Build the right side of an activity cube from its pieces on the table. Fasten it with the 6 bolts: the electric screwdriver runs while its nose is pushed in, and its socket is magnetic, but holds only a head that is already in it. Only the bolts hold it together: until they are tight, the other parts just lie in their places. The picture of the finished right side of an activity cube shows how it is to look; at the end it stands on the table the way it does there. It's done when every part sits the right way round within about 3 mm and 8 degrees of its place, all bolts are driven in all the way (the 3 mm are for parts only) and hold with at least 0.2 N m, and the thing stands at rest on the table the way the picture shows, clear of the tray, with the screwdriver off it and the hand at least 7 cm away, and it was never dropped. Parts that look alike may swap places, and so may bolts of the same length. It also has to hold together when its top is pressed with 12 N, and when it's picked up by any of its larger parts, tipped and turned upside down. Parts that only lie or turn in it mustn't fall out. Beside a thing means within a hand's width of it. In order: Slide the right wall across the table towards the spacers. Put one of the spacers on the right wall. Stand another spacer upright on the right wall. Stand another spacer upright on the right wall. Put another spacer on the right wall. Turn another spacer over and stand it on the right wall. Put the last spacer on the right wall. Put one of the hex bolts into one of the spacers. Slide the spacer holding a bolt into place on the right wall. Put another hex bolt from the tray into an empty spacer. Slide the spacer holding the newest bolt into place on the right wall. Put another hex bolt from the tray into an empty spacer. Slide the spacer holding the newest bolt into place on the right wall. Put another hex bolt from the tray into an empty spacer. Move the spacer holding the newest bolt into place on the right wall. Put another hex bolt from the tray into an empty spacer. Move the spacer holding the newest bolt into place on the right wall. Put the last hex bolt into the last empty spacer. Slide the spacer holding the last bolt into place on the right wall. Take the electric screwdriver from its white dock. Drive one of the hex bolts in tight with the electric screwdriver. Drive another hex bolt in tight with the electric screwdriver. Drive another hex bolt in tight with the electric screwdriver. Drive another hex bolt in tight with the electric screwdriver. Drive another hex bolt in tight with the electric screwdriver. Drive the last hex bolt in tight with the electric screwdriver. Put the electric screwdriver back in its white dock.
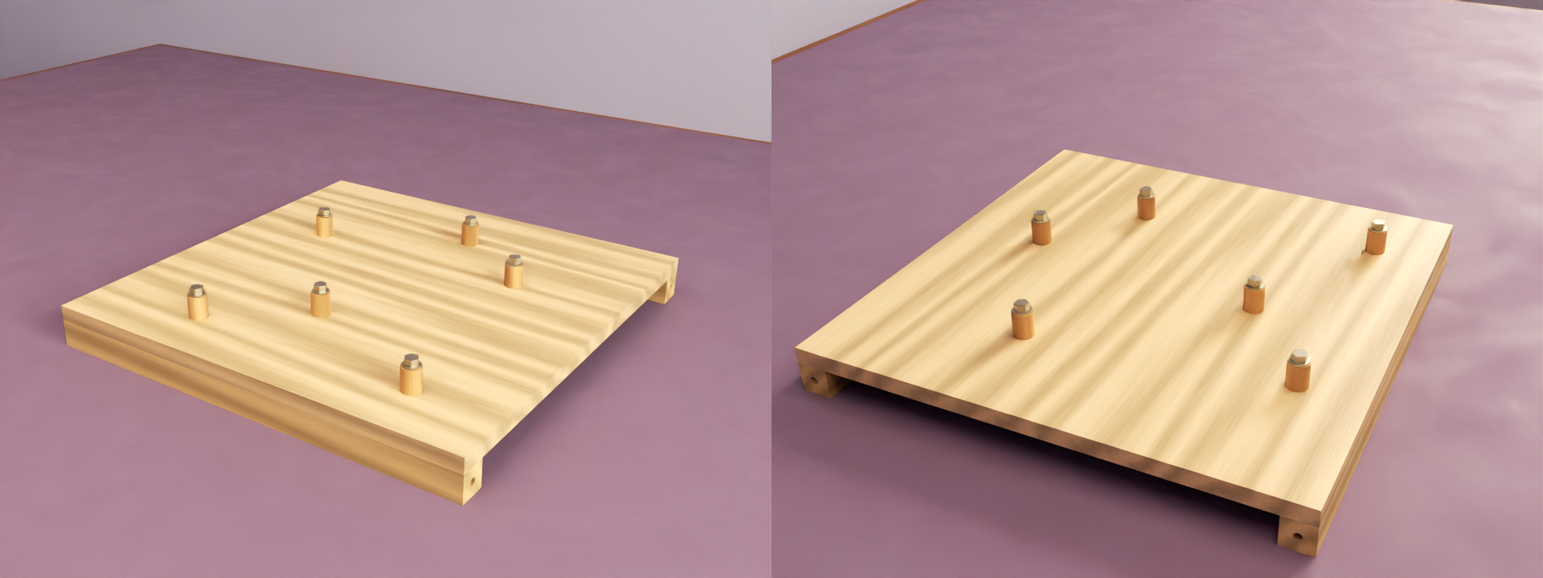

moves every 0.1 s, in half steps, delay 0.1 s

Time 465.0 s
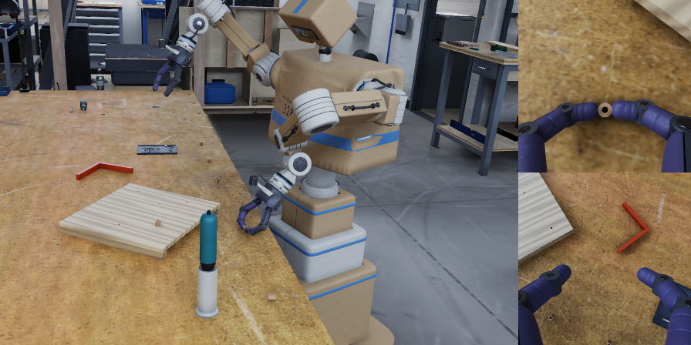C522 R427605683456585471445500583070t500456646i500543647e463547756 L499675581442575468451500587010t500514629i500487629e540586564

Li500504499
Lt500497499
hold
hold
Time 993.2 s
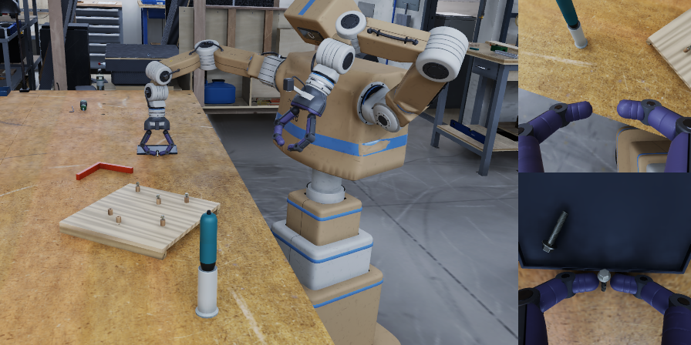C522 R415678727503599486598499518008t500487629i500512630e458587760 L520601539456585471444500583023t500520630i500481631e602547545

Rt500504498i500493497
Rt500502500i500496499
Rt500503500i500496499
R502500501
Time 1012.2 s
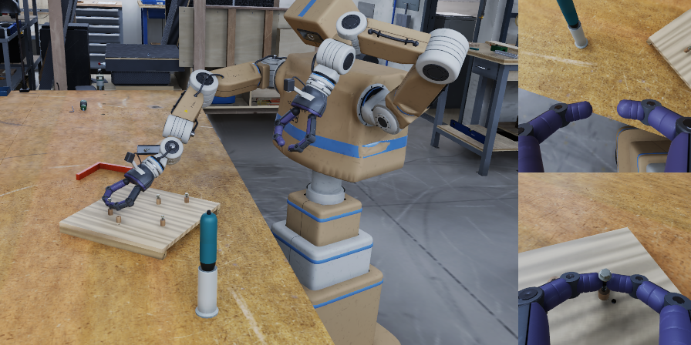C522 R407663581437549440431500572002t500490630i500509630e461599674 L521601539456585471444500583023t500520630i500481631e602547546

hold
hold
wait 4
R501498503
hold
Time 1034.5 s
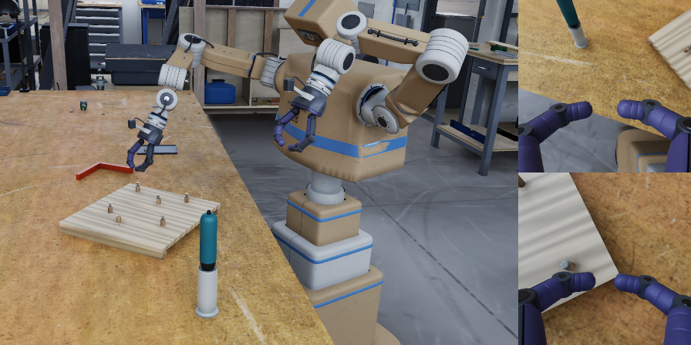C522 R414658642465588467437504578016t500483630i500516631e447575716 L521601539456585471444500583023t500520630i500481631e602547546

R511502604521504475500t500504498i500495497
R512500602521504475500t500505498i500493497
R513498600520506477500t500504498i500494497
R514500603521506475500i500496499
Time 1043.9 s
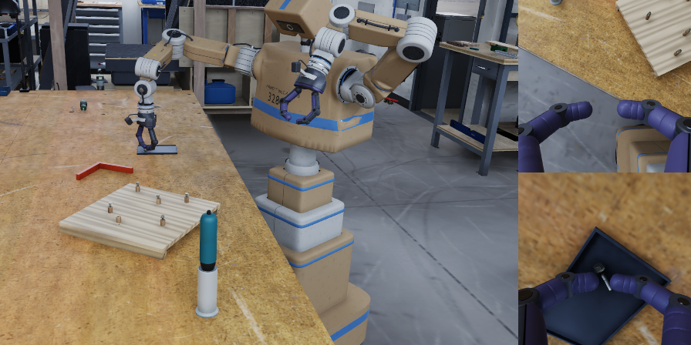C522 R403676738500600500431500573010t500486630i500513630e423582782 L528601595462585464431500572023t500520630i500481631e607547616

hold
hold
R502498501i500500501
hold
hold
Rt500500501i500501501
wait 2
Rt500499501i500501501
R502500501t500500501i500500501
Rt500501500i500498500
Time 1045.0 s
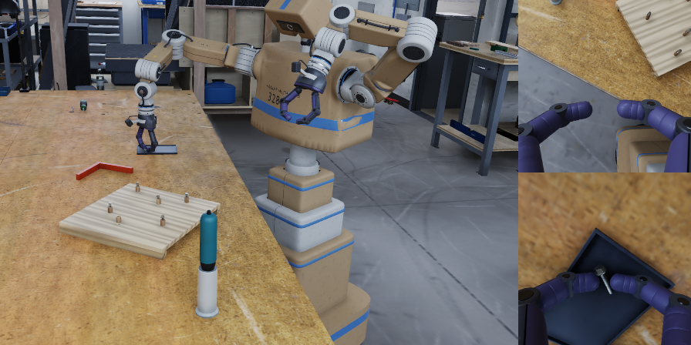C522 R404677738499600500431500573010t500487630i500513630e423582782 L528601595462585464431500572023t500520630i500481631e607547616

Rt500503499i500495498
R502502501t500505497i500492496
hold
Rt500503499i500495498
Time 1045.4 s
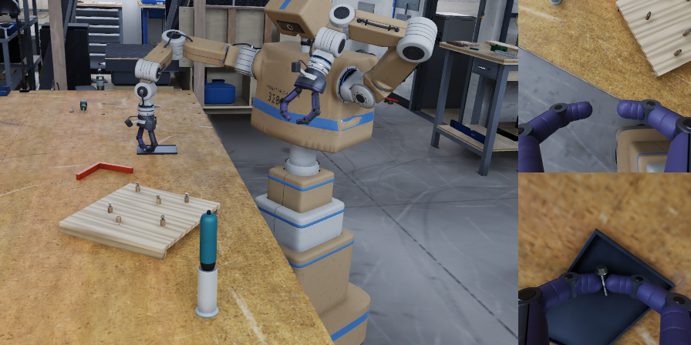C522 R403677738500600500431500573001t500490628i500508628e423582782 L528601595462585464431500572023t500520630i500481631e607547616

Ri500497499
R502500501t500502501i500498500
Rt500499502i500502502
R502502501t500498502i500503502
hold
Rt500500501i500499500
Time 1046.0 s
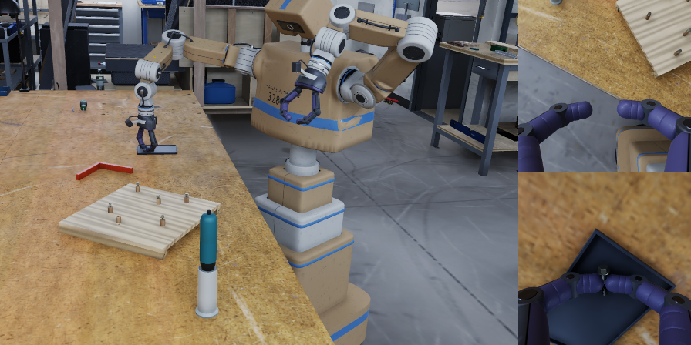C522 R403677738499600499431500573001t500491628i500508629e423582782 L528601595462585464431500572023t500520630i500481631e607547616

Rt500501500i500497499
hold
R502500501
hold
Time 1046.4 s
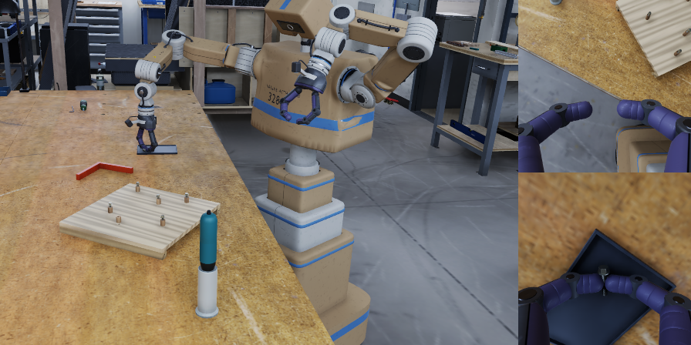C522 R403677738499600500431500573000t500491628i500508628e423582782 L528601595462585464431500572023t500520630i500481631e607547616

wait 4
Re497544510
Le496500499
Rt500501500e497522503
Ri500498500
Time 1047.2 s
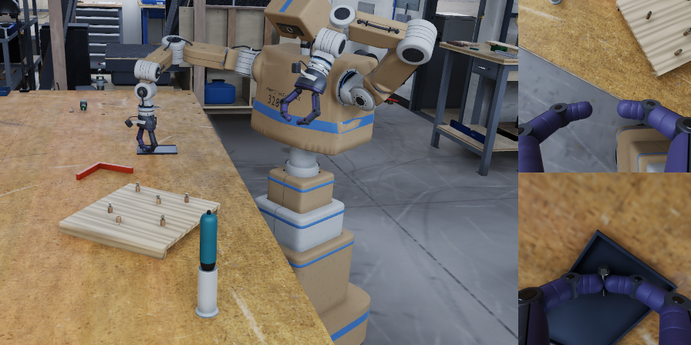C522 R403677738499600500431500573000t500491628i500508628e423587784 L528601595462585464431500572023t500520630i500481631e607548616

Rt500502500
R503494503
R502490504
R503482503e501484496
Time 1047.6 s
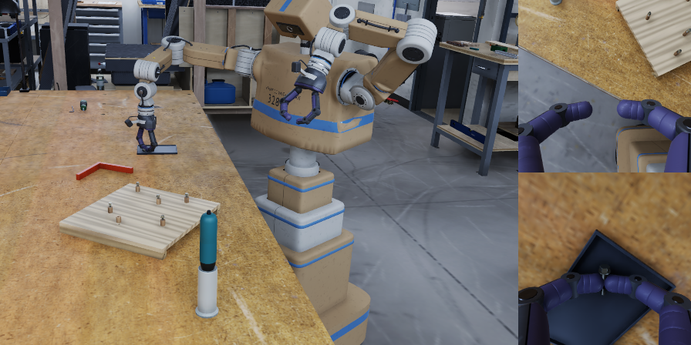C522 R403677738499600500431500573000t500491629i500508629e423587784 L528601595462585464431500572023t500520630i500481631e607548616

R503474500500502500500t500502499i500496499
R503472497502512501500t500503499i500495498e502474488
R503478497504524501500
R502484494506542502500t500504498i500494497e499484473
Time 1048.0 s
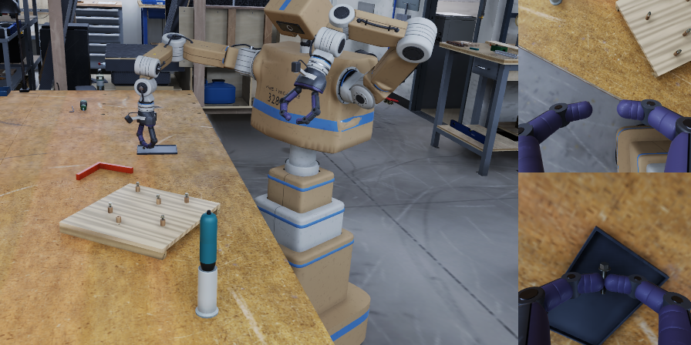C522 R404673737499600500436499576000t500491629i500507629e423583783 L528601596462585464431500572023t500520630i500481631e607548616

R502490491507556504500t500505497i500493496
R505496488509564505500e499486457
R505498488509566505500
R502496488508566506500
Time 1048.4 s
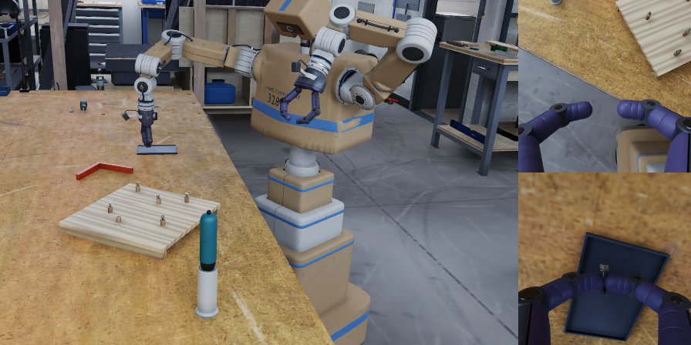C522 R404672736498600507470493595000t500492629i500507630e423581776 L528602595462585464431500572023t500520630i500481631e607549616

R502496488509568508500e500488456
R503498490509568511500
R502496488508568512500
R503498490508566512500e503494456
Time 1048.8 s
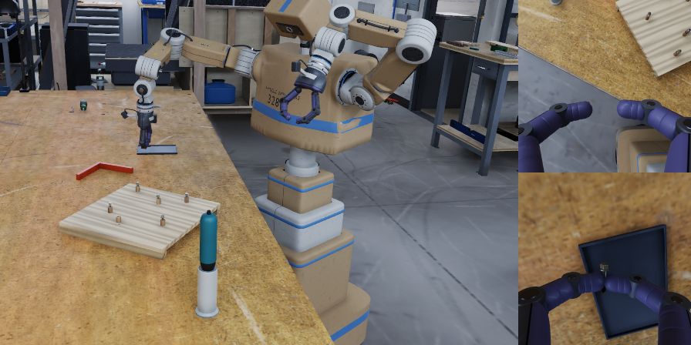C522 R404671733497599514519487597000t500492629i500507630e423580768 L528601595462585464431500572023t500520630i500481631e607548616

R502498488508566512500
R503498487507566514500e506498455
R505498488506566515500e509496455
R502496488506566518500
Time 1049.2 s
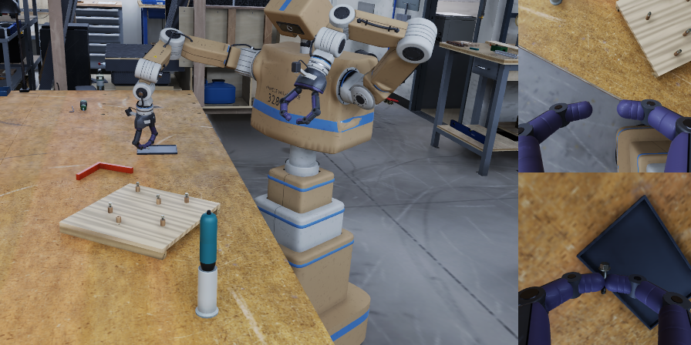C522 R404672731496598521564486576000t500492629i500507630e424578760 L528602595462585464431500572023t500520630i500481631e607549616

R502496488507564519500e510498454
R503498490506562518500
R503498490506560518500e510502457
R502504494506546515500
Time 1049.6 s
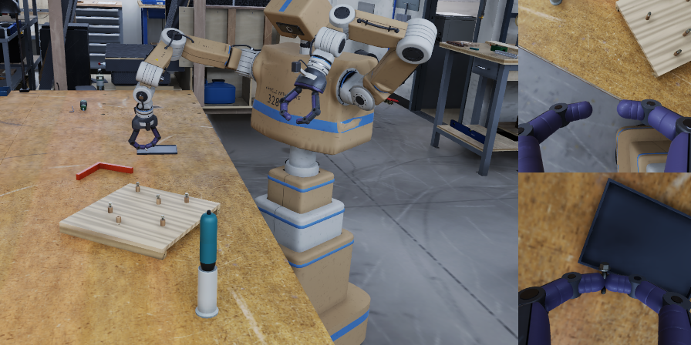C522 R404671728495596527592494538000t500492629i500507630e426578752 L528601595462585464431500572023t500520630i500481631e607548616

R501508496504532511500e509504468
R501512498500518506500
R502510501500506503500
hold
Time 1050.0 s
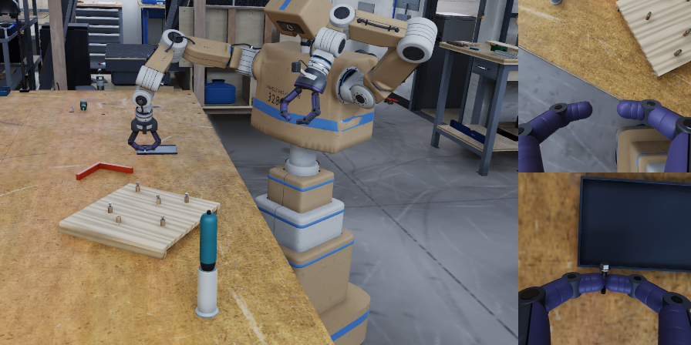C522 R404674727494595531598500519000t500492629i500507630e427579748 L528601595462585464431500572023t500520630i500481631e607548616

R502500501
hold
R502498501
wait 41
R501498498
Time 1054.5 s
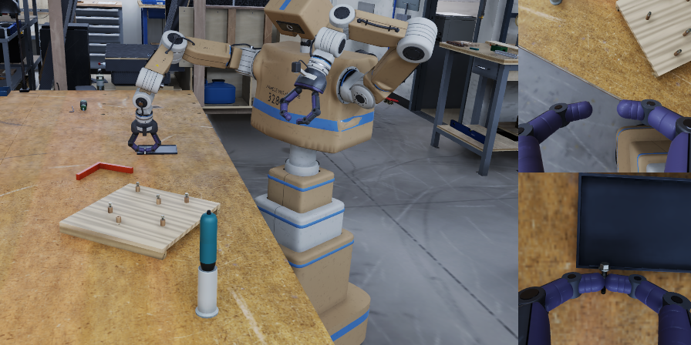C522 R404674727494595531598500519000t500492629i500507630e427579748 L528601595462585464431500572023t500520630i500481631e607548616

R504498495500502500500
R504502495
R503504497
R502504501
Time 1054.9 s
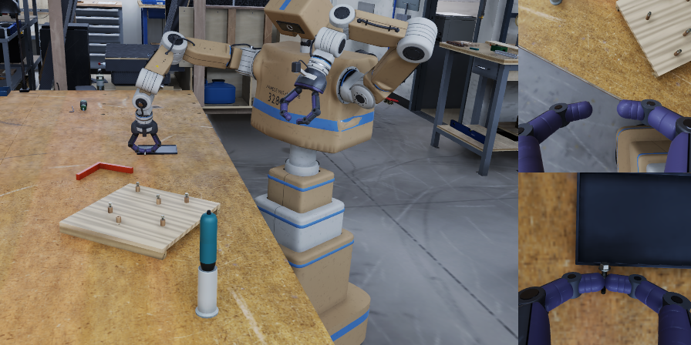C522 R404675726495595531598500518000t500492629i500507630e427580746 L528601595462585464431500572023t500520630i500481631e607548616

R502502501t500504498i500494497
Rt500501499i500498499
Rt500499500i500501500
Rt500498500i500502500
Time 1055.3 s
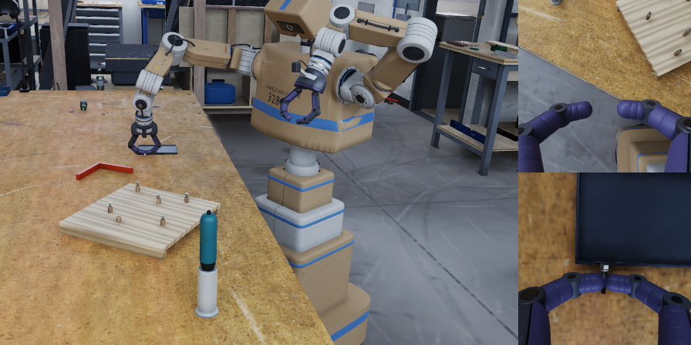C522 R404676726494595531598500518000t500491629i500508630e427581746 L528601595462585464431500572023t500520630i500481631e607548616

Rt500498500
Ri500502500
Rt500496500i500504500
Ri500504501
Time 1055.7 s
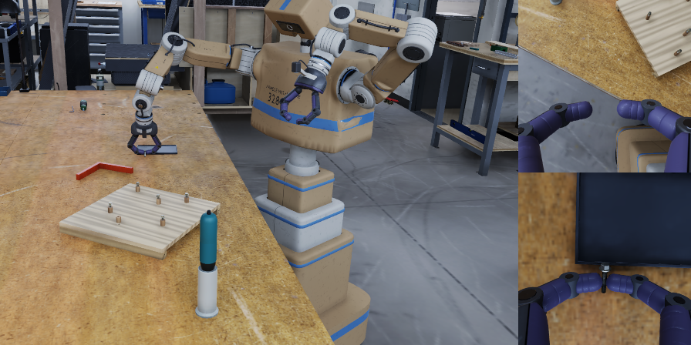C522 R404676726494595531598500518005t500489630i500510630e427581746 L528601595462585464431500572023t500520630i500481631e607548616

hold
hold
hold
R502500504493500499500
R502500504484500497500
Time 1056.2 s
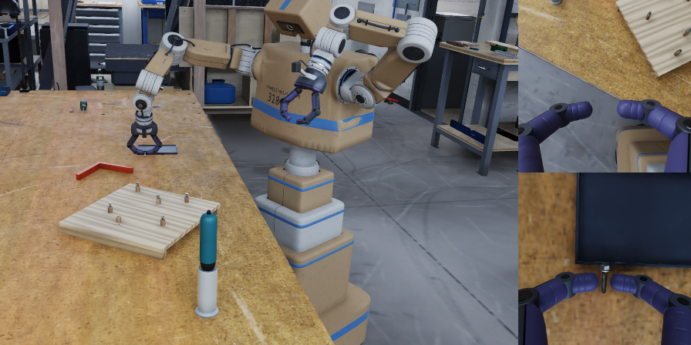C522 R404676726495595531598500518010t500486629i500513631e427581748 L528601595462585464431500572023t500520630i500481631e607548616

R500498506473500495500
R502498504462500492500
R502500504455500491500
R500500503455500491500e490524612
